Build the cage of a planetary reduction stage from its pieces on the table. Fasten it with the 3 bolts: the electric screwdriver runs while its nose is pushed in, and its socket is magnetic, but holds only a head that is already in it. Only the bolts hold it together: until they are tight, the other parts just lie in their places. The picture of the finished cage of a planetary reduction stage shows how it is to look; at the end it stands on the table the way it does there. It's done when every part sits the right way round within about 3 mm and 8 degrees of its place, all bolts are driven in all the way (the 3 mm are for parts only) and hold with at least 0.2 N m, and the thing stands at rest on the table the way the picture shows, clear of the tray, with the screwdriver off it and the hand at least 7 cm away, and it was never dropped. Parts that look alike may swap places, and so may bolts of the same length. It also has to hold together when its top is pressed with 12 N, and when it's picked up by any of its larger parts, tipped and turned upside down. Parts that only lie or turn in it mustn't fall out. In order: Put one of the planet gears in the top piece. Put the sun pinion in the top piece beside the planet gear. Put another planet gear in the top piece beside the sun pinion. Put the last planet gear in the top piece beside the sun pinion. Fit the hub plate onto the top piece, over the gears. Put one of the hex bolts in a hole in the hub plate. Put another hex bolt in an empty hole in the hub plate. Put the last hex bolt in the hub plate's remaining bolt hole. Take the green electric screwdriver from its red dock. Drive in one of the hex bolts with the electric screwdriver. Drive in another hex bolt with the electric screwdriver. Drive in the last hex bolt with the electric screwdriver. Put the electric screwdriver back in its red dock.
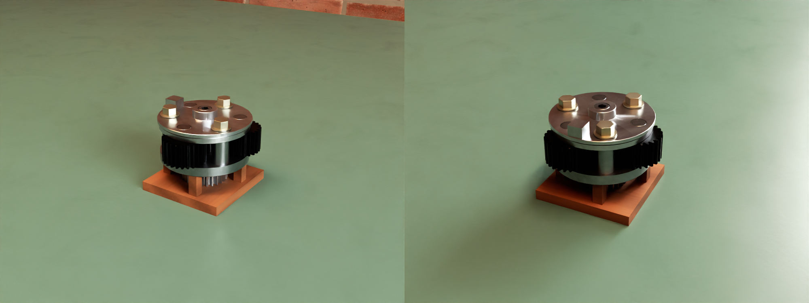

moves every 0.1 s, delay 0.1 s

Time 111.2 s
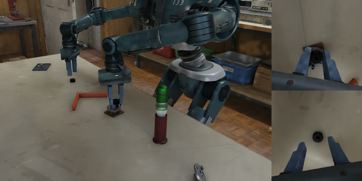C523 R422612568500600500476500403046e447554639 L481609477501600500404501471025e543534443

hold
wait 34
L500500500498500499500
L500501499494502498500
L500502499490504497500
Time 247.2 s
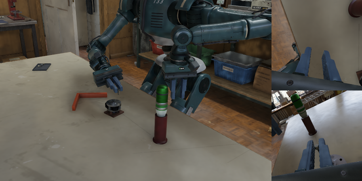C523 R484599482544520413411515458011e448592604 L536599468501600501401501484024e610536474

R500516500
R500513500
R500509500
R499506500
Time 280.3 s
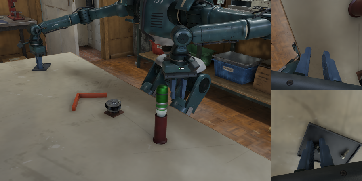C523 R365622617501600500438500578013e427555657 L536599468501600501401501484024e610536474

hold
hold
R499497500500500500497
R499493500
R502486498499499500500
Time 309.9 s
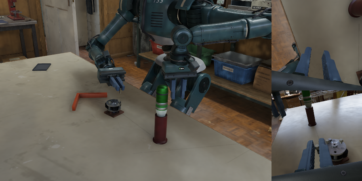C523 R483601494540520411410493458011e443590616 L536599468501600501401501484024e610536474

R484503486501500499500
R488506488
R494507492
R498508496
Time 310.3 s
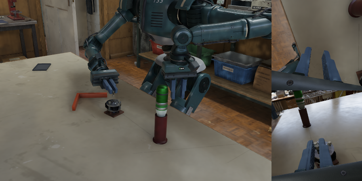C523 R478602489541520411410495457011e442588612 L536599468501600501401501484024e610536474

R500506498
R500504500
hold
hold
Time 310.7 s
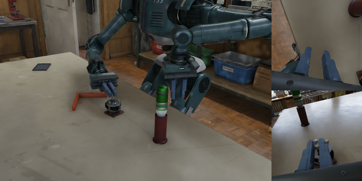C523 R478605488541520411410495457011e444590612 L536599468501600501401501484024e610536474

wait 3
R500500499
hold
R500501499
hold
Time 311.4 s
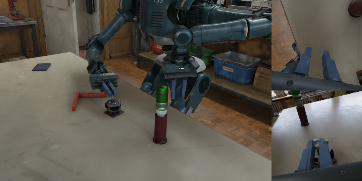C523 R477605488541520411410495457011e444590611 L536599468501600501401501484024e610536474

R501501500
R501500501
R501501501
R499501501
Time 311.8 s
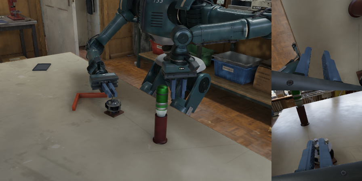C523 R478605488541520411410495457011e445590612 L536599468501600501401501484024e610536474

hold
R499501500
hold
hold
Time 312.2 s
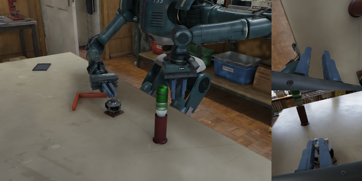C523 R477606488541520411410495457011e445591612 L536599468501600501401501484024e610536474

R499502499
R500502499
R500500499
hold
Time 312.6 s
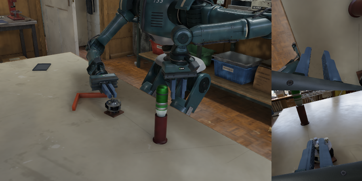C523 R477606488541520411410495457011e445591612 L536599468501600501401501484024e610536474

R500500500
hold
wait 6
R500501500
R500503500
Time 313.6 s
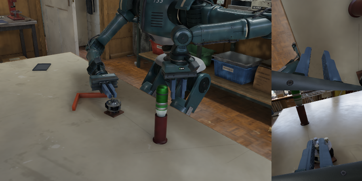C523 R477606488541520411410495457011e445591612 L536599468501600501401501484024e610536474

R500504500
R500504500
R500504500
R500504500
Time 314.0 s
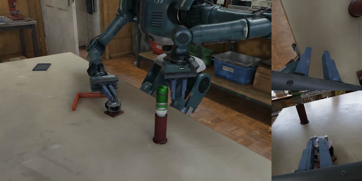C523 R477608488541520411410495457011e446592612 L536599468501600501401501484024e610536474

R500503500
hold
R500500500
hold
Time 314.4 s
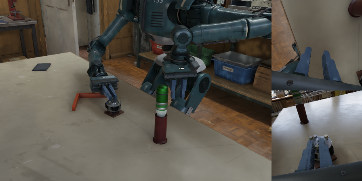C523 R477608488541520411410495457011e447593612 L536599468501600501401501484024e610536474

hold
hold
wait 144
R500500500500500500507
hold
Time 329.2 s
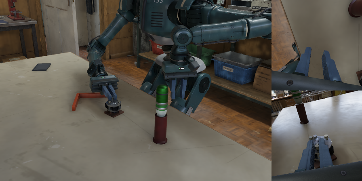C523 R477608488541520411410495457011e446592612 L536599468501600501401501484024e610536474

hold
hold
L499498502500500500540
R499499501 L498493506500500500540
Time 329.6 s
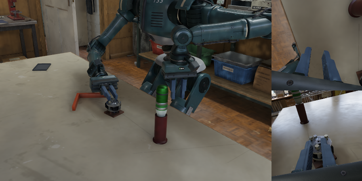C523 R477608488541520411410495457018e446592612 L536599468501600501401501484024e610536474

R498497503 L494486510500501500540
R498494505 L490477512500502500540
R497491508 L486470506500502500540
R494488511501499500500 L484466493500502500540
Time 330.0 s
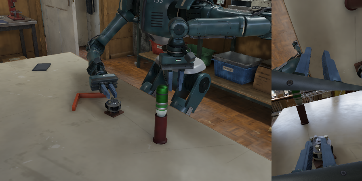C523 R477606490541520411410495458018e444591614 L532589472501600501401501487031e607536472

R493488511503497501500 L482466478500502500540
R491492509506494504500 L482469466500502500536
R490499505510490506540 L484473457
R490507502513485507540 L486477452500501500500
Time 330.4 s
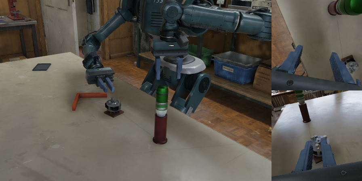C523 R473603494547530417414494449018e438584615 L524576459501600501401501489067e597536467

R491513499514483507540 L488482453
R492517497512483506540 L489487457
R495518497509486504540 L492492466499501500500
R499518497506490502537 L495497478
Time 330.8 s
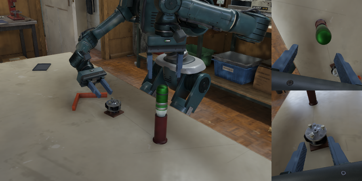C523 R470608494560546435427498432049e437579606 L520570443500600501400501490076e590537463

R501515497504495502500 L498499488
R501512497502498501500
R501507498
hold
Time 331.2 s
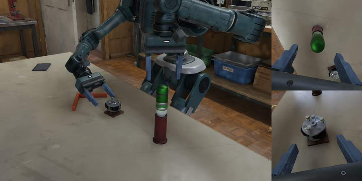C523 R470614492564550441432500427082e440579600 L519569438500600501400500491076e587537462

R500501500
hold
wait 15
R501500499500500500495 L500501500
R502502498 L499502499
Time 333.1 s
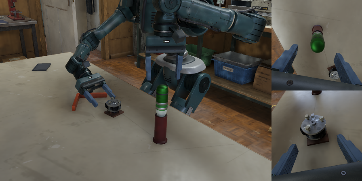C523 R470614492564550441432500427082e440579599 L519569438500600500400500491076e587537462

R505504496500500500495 L499506498
R509506493500500500495 L500512498
R511508490 L501519498500500500493
R511509489 L501526498
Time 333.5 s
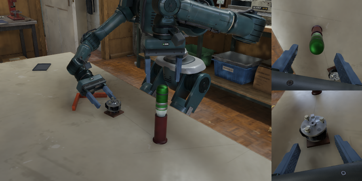C523 R472616491564550441432500427072e442580598 L519572438500600500400500491076e587537462

R510508490 L500530499
R508506493 L500530499500500500493
R506505495 L500528500
R504503497 L500524500500500500496
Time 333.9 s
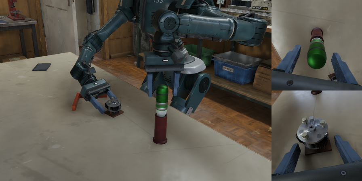C523 R476619487564550441432500427072e445581593 L519584437500600500400500491062e589539463

R502502498 L500517500e501499500
L500511500
L500505500
hold
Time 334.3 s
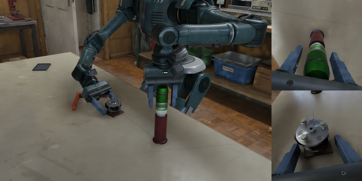C523 R477620486564550441432500427072e446581592 L519592437500600500400501491058e589540463

hold
R500500500 L500500500
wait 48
R500500500500500500460 L500500500500500500460
R500500500500500500460 L500500500500500500460
R500500500500500500460 L500500500500500500460
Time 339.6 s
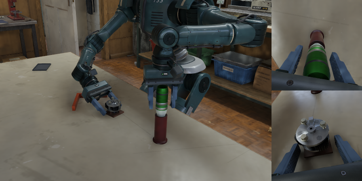C523 R477620486564550441432500427064e446581592 L519592437500600500400500491049e589540463

R500500500500500500460 L500500500500500500460
R500500500500500500490 L501500500500500500490
R500500500500500500490 L501500500500500500490
R500500500500500500490 L501499500500500499490
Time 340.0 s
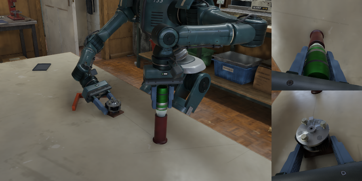C523 R477620486564550441432500427055e446581592 L519592437500600500400500491037e589540463

L501497500
L501493500
L501485500
L500477500
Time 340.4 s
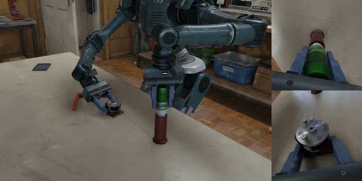C523 R477620486564550441432500427055e446581592 L519591437501600501400501491037e589539463

L499470500
L499465501
L499460501500499501500
L497463503500495500500
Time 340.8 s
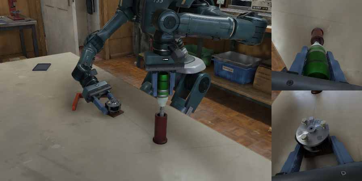C523 R477620486564550441432500427055e446581592 L519580437501600500400501491037e588538463

L492470509500489500500
L486480516500482500500
L481490524500473500500
L477498529501467500500
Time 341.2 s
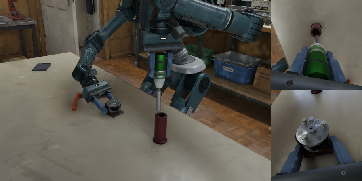C523 R477620486564550441432500427055e446581592 L516567441501600500403501475037e584536462

L475502532501464500500e484498496
L475502533500463500500
L475502532500463500500
L474503533500462500500
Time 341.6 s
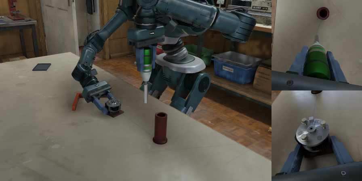C523 R477620486564550441432500427055e447580592 L506567454501600501427501431037e577535460

L474502533500462500500
L475502533500462500500e475497498
Re497503501 L475502533500462500500
L475503532500463500500e472498500
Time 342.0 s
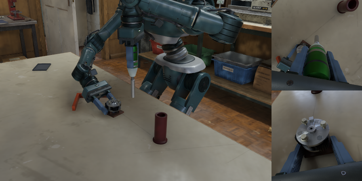C523 R477620486564550441432500427055e447580592 L495569468502600501474501403037e566536459

Re497503501 L477506529500466500500
L480507524500470501500e479497502
L487513518500479500500
L492512510500487500500
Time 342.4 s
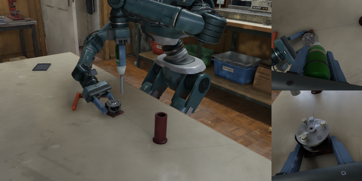C523 R477620486564550441432500427055e446581592 L486572481502600501524500403037e555536459

L497511504
L499507501
L500503500
hold
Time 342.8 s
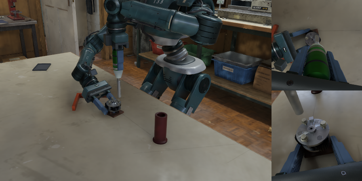C523 R477620486564550441432500427055e446581592 L484576484502600501535500406037e552537460

hold
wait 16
L499500501
L499502500
L499504500500500501500
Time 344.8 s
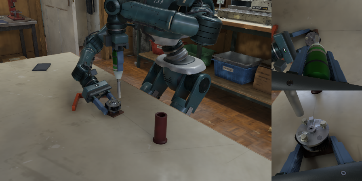C523 R477620486564550441432500427055e446581592 L484577484502600501534500406037e552538460

L499503500
L499501500
hold
hold
hold
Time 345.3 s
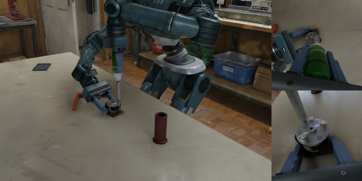C523 R477620486564550441432500427055e446581592 L483578484501600501534501406037e553538460

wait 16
L500500500
L501503500
L501505500
L500506500
L500507500
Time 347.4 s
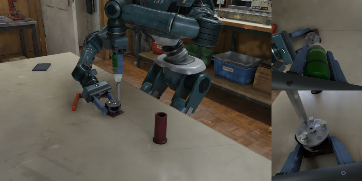C523 R477620486564550441432500427055e446581592 L483580484501600501534501406037e553539460

hold
L501505500
L500505500
L500504500
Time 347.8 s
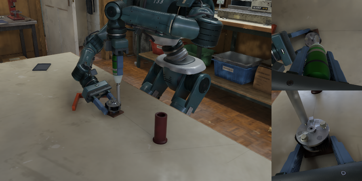C523 R477620486564550441432500427055e446581592 L483581484501600501534501406037e553539459

L500505500
L500505500
L500505500
L500506500
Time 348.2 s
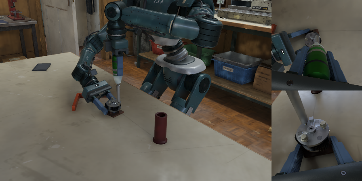C523 R477620486564550441432500427055e446581592 L483581484501600501534501406037e553539460

hold
hold
L500505500
L500506500
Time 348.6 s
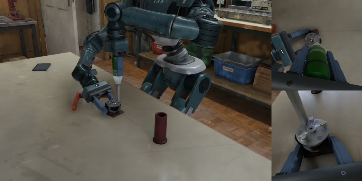C523 R477620486564550441432500427055e446581592 L483582484501600501534501406037e553540460

hold
hold
L500506500
hold
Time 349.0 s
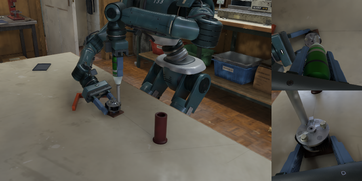C523 R477620486564550441432500427055e446581592 L483582484501600501534500406037e553540460

hold
L500506500
hold
hold
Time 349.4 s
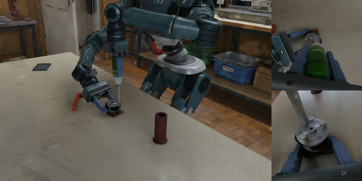C523 R477620486564550441432500427055e446581592 L483582484501600501534500406037e553540460

L500506500
hold
hold
L500506500
